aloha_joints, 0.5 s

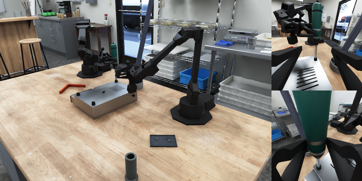R joints 53 13 102 75 81 68, 150 -31 220, -74 60 -31, 63 77 -1, 37. L joints 44 0 133 -76 -69 -135, 189 85 208, -34 -94 -8, -94 34 -1, 66. Camera 943 953 587, -64 -65 -41, -71 71 -2
[0.775, -0.008, 2.329, -1.324, -1.206, -2.357, 1.00, 0.921, 0.225, 1.775, 1.301, 1.415, 1.180, 0.56]

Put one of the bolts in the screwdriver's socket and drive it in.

[0.775, -0.008, 2.329, -1.324, -1.206, -2.357, 1.00, 0.921, 0.226, 1.761, 1.295, 1.420, 1.199, 0.41]
